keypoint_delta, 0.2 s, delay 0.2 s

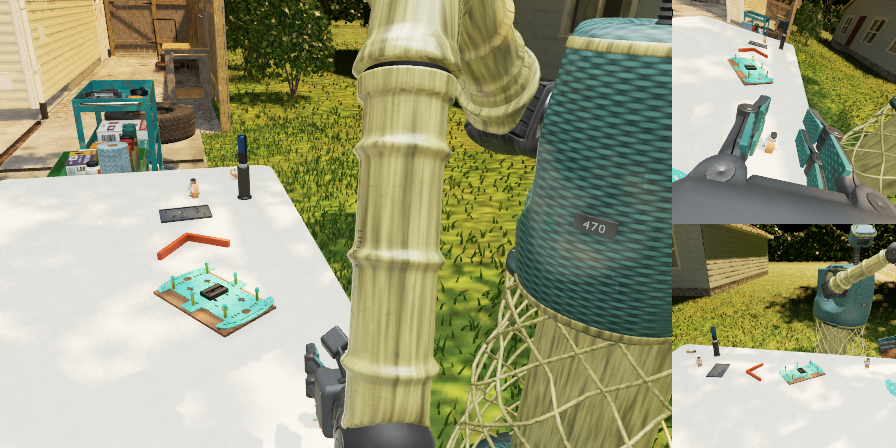R 10 435 540, -18 34 92, 98 0 19, 45. Base. Camera 599, 1 40 92, 100 -3 0

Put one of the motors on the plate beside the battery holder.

R501509499 B500500500
